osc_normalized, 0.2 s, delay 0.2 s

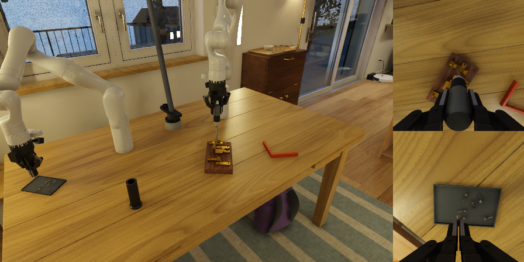R 135 -731 84, -1 0 -100, 70 71 -1, 2. L 359 50 224, 1 0 -100, 16 99 0, 31. Camera 1185 -617 687, -73 49 -48, 57 82 -3

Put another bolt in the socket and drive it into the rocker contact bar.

[0.119, 0.228, 0.062, 0.007, 0.012, -0.195, 1.00, 0.000, 0.000, 0.000, 0.000, 0.000, 0.000, 1.00]
